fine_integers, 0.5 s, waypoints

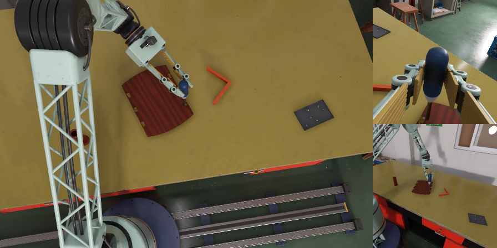R 574 -350 204, -67 -58 -46, -66 76 0, 35. Base. Camera 107 -308 1235, 30 -3 -95, -14 -99 -1
57358,-35034,20434,7283,-19497,4399,3514,0,0,0

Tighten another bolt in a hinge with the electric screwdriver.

57913,-35725,20361,7279,-19487,4403,2605,4,11,1
